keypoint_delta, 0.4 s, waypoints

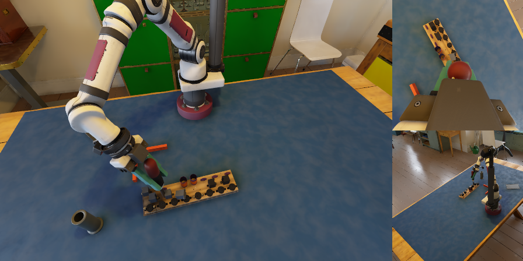R -113 460 213, 45 88 -16, -34 0 -94, 30. Camera 614, -2 77 64, 100 3 0

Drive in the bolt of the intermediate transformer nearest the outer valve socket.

R500503500490499471510499528
